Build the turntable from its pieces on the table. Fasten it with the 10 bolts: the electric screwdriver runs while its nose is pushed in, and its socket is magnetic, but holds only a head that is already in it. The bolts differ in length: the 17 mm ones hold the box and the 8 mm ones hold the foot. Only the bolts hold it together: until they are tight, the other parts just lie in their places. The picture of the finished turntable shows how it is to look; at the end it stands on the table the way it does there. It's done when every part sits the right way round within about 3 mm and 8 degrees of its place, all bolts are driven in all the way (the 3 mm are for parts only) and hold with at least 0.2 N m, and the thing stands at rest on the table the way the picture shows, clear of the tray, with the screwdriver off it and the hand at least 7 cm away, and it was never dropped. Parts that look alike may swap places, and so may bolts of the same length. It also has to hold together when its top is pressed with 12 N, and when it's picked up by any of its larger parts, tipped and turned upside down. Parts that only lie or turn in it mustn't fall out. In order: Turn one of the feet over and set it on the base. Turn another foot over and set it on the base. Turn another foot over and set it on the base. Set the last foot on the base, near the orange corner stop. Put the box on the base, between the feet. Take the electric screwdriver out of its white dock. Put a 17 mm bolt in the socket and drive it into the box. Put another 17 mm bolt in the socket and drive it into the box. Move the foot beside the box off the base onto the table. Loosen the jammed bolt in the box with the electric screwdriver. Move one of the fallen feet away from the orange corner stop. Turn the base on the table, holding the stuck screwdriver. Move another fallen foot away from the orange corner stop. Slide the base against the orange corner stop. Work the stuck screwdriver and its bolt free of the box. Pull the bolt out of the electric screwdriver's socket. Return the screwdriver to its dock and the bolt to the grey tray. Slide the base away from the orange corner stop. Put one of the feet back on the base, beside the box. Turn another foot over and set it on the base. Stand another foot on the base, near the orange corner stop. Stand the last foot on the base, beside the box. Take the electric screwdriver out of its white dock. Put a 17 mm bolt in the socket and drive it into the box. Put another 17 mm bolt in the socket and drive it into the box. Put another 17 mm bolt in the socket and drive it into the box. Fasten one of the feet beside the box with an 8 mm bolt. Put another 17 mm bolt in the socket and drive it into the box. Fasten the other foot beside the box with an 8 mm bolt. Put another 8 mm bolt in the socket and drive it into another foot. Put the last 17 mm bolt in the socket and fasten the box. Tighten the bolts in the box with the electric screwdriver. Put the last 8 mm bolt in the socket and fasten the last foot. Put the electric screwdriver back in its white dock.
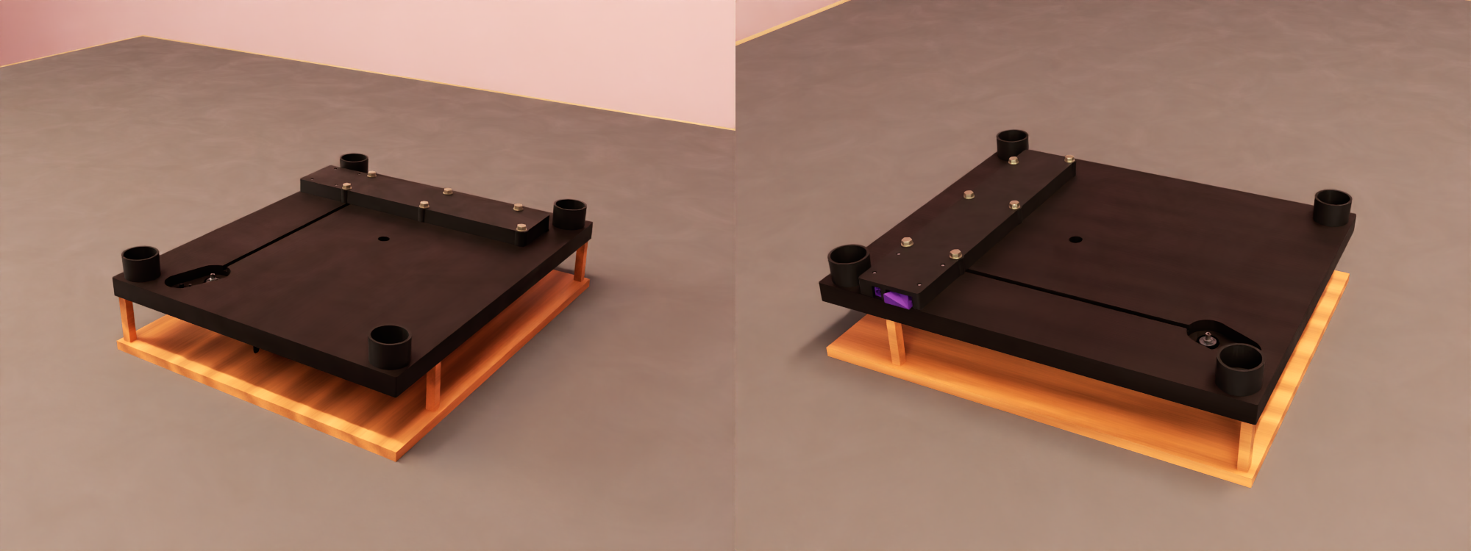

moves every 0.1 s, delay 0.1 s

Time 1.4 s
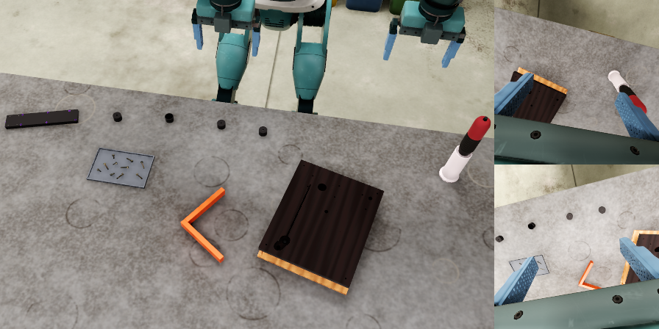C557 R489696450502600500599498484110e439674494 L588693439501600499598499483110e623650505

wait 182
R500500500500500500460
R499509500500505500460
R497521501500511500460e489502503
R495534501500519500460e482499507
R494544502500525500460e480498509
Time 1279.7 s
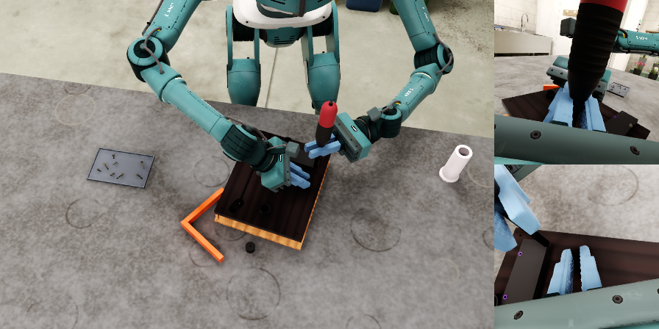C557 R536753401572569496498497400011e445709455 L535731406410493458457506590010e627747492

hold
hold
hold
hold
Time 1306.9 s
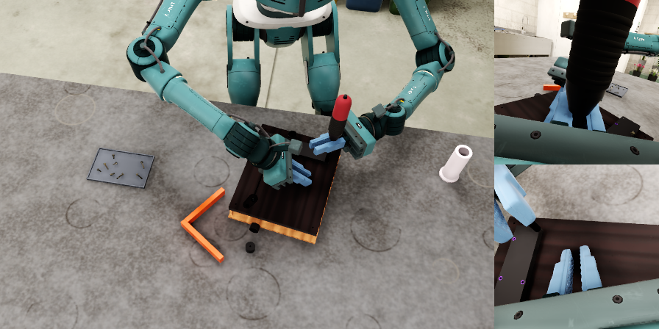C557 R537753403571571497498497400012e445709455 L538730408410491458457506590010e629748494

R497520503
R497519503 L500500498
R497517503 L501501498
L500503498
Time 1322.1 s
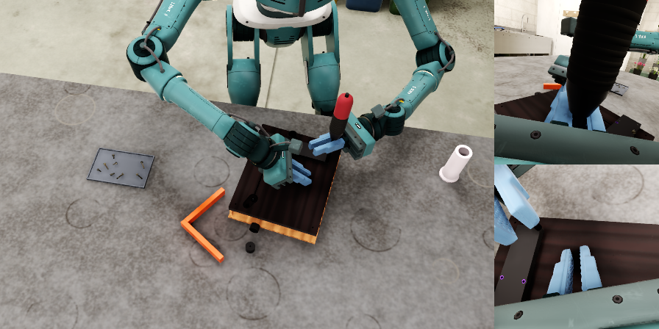C557 R537753403571571497498497400012e445709455 L538731408410493458457506590010e629748494

hold
hold
hold
hold
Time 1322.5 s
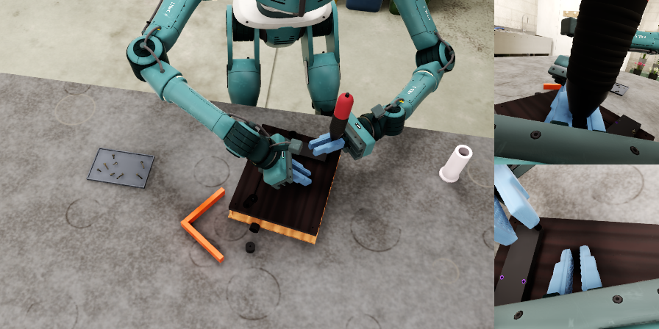C557 R537753403571571497498497400012e445709455 L538731408410493458457506590010e629748494

hold
hold
hold
hold
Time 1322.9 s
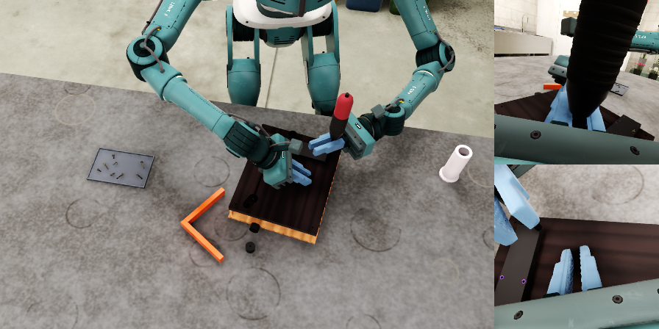C557 R537753403571571497498497400012e445709455 L538731408410493458457506590010e629748494

hold
hold
hold
hold
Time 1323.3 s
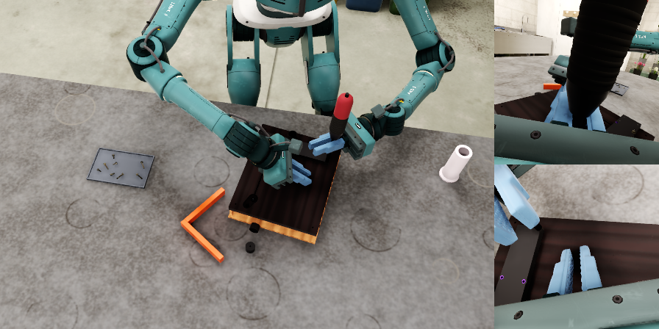C557 R537753403571571497498497400012e445709455 L538731408410493458457506590010e629748494

hold
hold
hold
hold
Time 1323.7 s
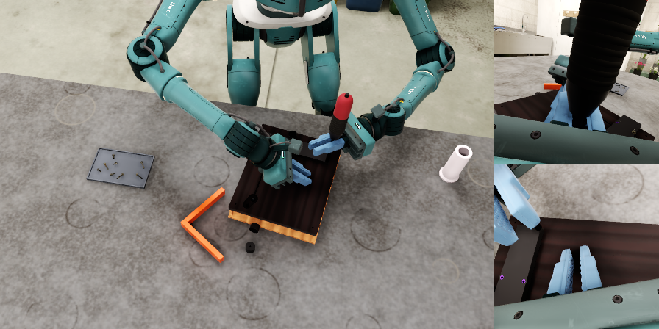C557 R537753403571571497498497400012e445709455 L538731408410493458457506590010e629748494

hold
hold
hold
hold
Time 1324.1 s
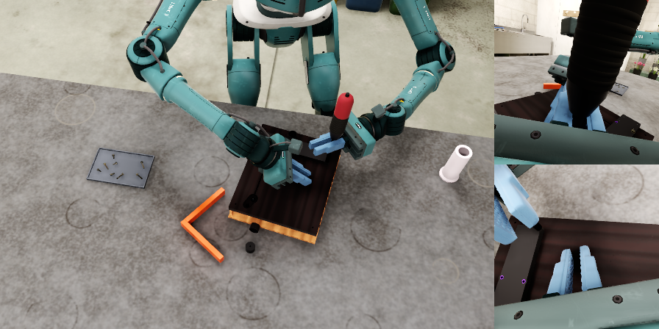C557 R537753403571571497498497400012e445709455 L538731408410493458457506590010e629748494

hold
hold
hold
hold
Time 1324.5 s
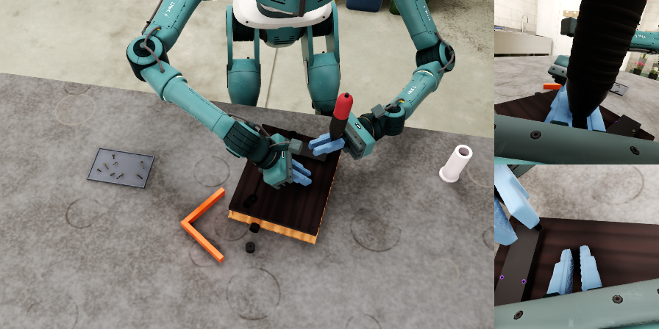C557 R537753403571571497498497400012e445709455 L538731408410493458457507590010e629748494

hold
hold
hold
hold
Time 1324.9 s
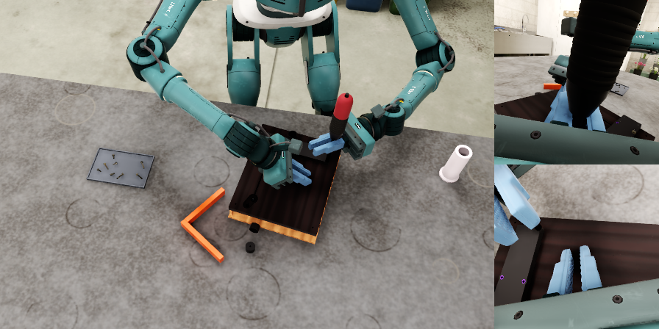C557 R537753403571571497498497400012e445709455 L538731408410493458457506590010e630748494

R498516502
R498514502
R497513501 L500501498
L500500498
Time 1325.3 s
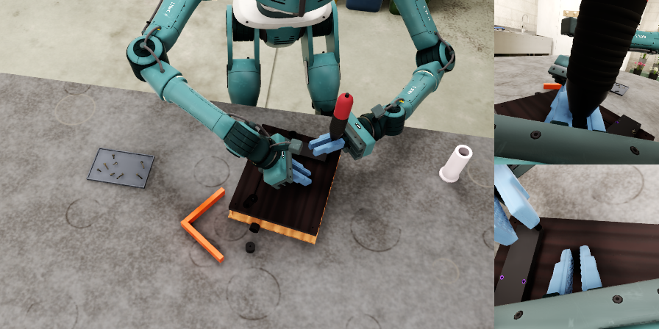C557 R537753403570571497498497400012e445709455 L538731408410493458457506590010e629748494

hold
hold
L500501499
hold
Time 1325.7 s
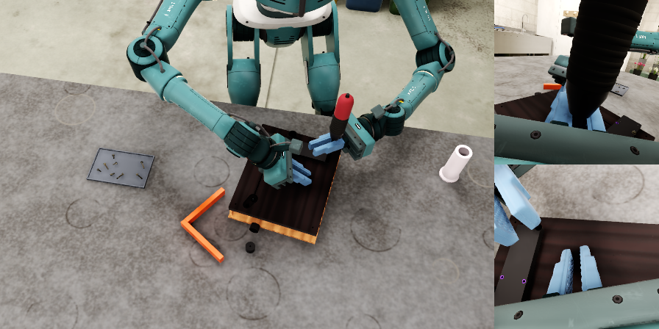C557 R537753403570571497499498400012e445709455 L537731408410493458457506590010e629748494

hold
hold
hold
hold
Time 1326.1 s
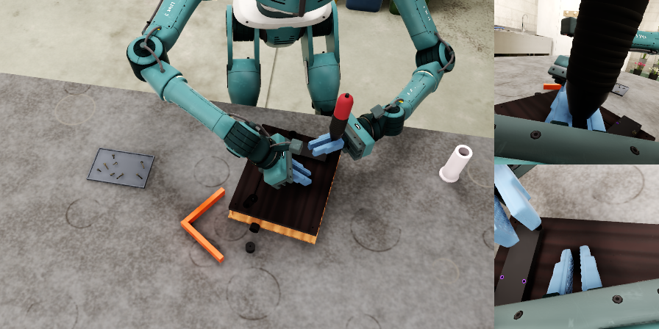C557 R537753403570571497499498400012e445709455 L537731408410493458457506590010e629748494

hold
hold
hold
hold
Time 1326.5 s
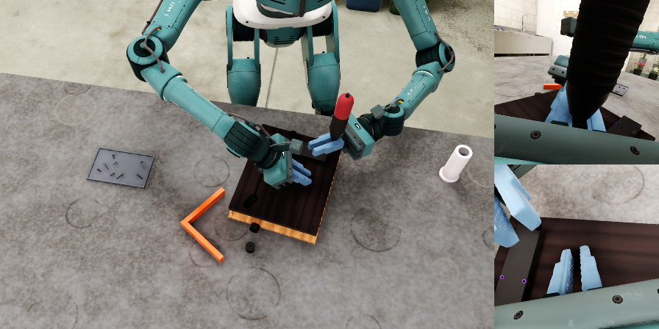C557 R537753403570571497499498400012e445709455 L537731408410493458457506590010e629748494

hold
hold
hold
hold
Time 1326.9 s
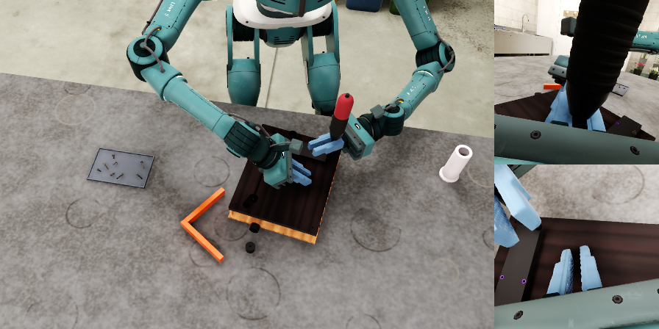C557 R537753403570571497498498400012e445709455 L537731408410493458457506590010e629748494

hold
hold
hold
hold
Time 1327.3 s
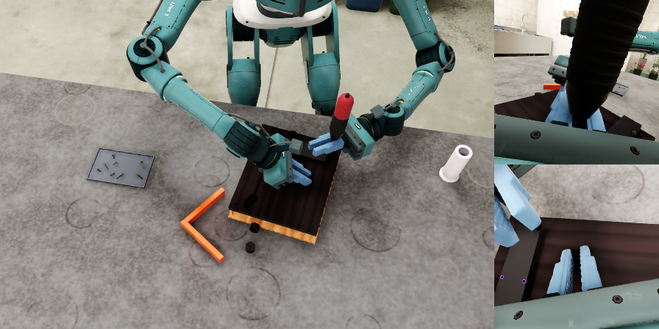C557 R537753403570571497498498400012e445709455 L537731408410493457457506590010e629748494

hold
L500501499500500499526
hold
hold
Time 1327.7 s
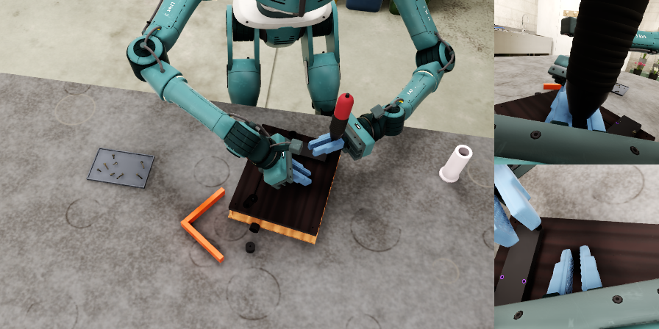C557 R537753403570571497498498400012e445709455 L537731408410493457457506590014e630747494

hold
hold
hold
hold
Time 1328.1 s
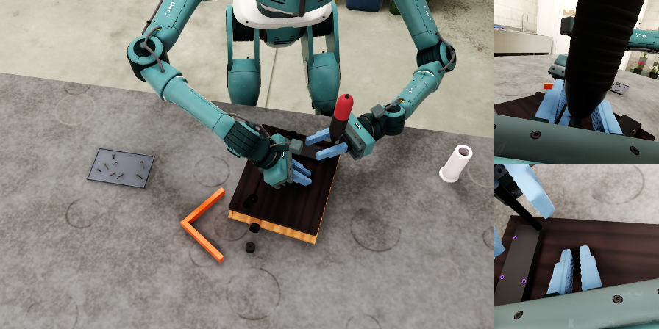C557 R537753403570571497498498400012e445709455 L537731408410493458457507590036e630747494

hold
hold
hold
hold
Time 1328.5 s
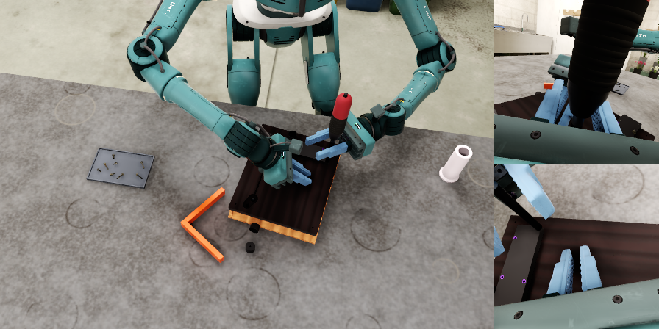C557 R537753403570571497498498400012e445709455 L537731408410494458457507590036e630747494

hold
L502501500
L510502503
L518503507
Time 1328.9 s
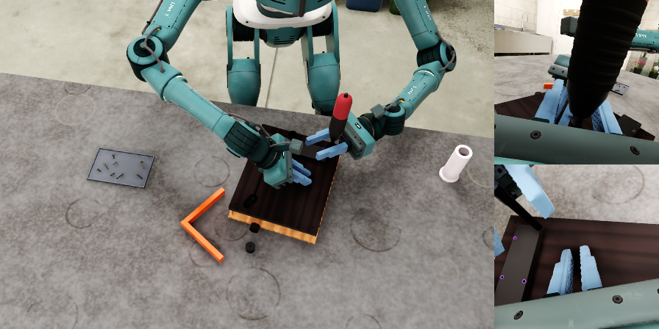C557 R537753403570571497498498400012e445709455 L538731408410494458457507590036e630747494

L521503510
L522502510
L522502510
L522502510
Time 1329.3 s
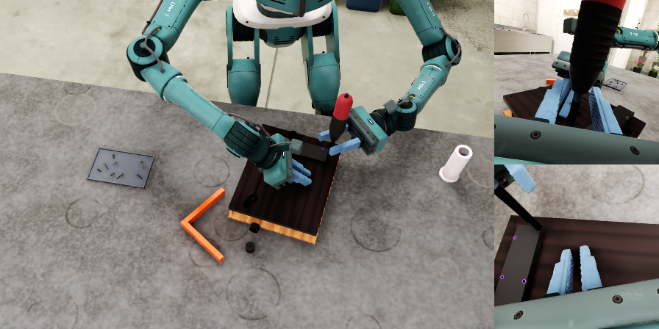C557 R537753403570571497499498400012e445709455 L547732412410494457457507590036e635748500

L520503509
L517504507
L509503504
hold
